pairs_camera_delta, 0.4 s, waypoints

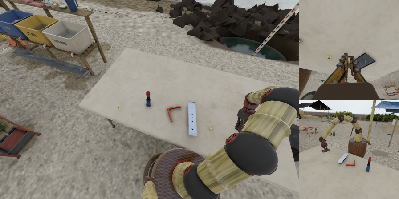R 702 230 883, 8 85 51, 99 -13 7, 6. Base. Camera 940, 0 -53 -85

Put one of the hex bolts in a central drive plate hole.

position x=-144 y=-42 z=+5 rotation rx=+11.8 ry=-1.3 rz=+1.2 grip=-6 | base forward=+0 left=+0 turn_left=+0.0
